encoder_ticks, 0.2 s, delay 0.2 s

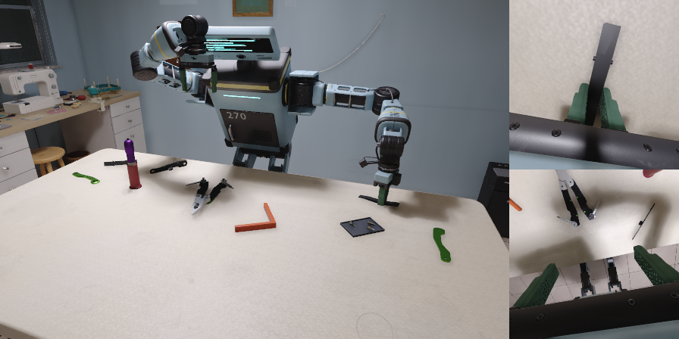R joints 142 19 -68 94 -66 116 -96, 427 -66 382, 0 0 -100, 0 -100 0, 110. L joints 123 93 -108 93 -91 73 -109, 380 619 15, 0 1 -100, -94 33 0, 18. Torso joints 348. Base. Camera 1523 535 601, -86 -30 -40, -33 94 0
3664,2266,1275,3117,1297,3365,960,110,3444,3108,819,3103,1010,2883,803,18,348,0,0,2048

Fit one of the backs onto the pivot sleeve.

3663,2265,1275,3116,1297,3365,960,110,3477,3124,909,3151,1036,3014,808,0,348,0,0,2048
